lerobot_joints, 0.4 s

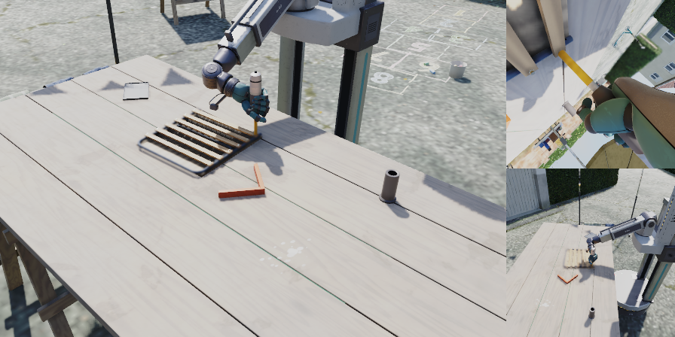R joints -9 65 86 74 -85 145, 548 299 121, 42 90 -12, -88 37 -30, 0, tips 36 65 102, 19 32 74, 6 28 74, -9 26 69, -21 27 69. Torso joints 691. Base. Camera 1573 1208 853, -61 -56 -56, -68 73 1
{"j1.pos": -9.0, "j2.pos": 65.0, "j3.pos": 86.5, "j4.pos": 74.2, "j5.pos": -84.9, "j6.pos": 145.3, "grip.pos": 0, "thumb_x.pos": 36.3, "thumb_y.pos": 65.4, "thumb_z.pos": 101.5, "index_x.pos": 19.0, "index_y.pos": 31.6, "index_z.pos": 73.5, "middle_x.pos": 5.6, "middle_y.pos": 28.5, "middle_z.pos": 73.9, "ring_x.pos": -8.5, "ring_y.pos": 25.8, "ring_z.pos": 69.2, "little_x.pos": -20.6, "little_y.pos": 27.1, "little_z.pos": 69.3, "t1.pos": 691.0, "forward.pos": 0.0, "left.pos": 0.0, "turn_left.pos": 0.0}

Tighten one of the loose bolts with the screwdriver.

{"j1.pos": -9.0, "j2.pos": 64.9, "j3.pos": 86.8, "j4.pos": 74.0, "j5.pos": -84.9, "j6.pos": 144.9, "grip.pos": 0, "thumb_x.pos": 34.3, "thumb_y.pos": 69.0, "thumb_z.pos": 99.3, "index_x.pos": 19.4, "index_y.pos": 30.6, "index_z.pos": 63.4, "middle_x.pos": 5.8, "middle_y.pos": 28.1, "middle_z.pos": 72.0, "ring_x.pos": -9.2, "ring_y.pos": 29.0, "ring_z.pos": 53.4, "little_x.pos": -16.7, "little_y.pos": 28.0, "little_z.pos": 51.4, "t1.pos": 690.9, "forward.pos": 0.0, "left.pos": 0.0, "turn_left.pos": 0.0}
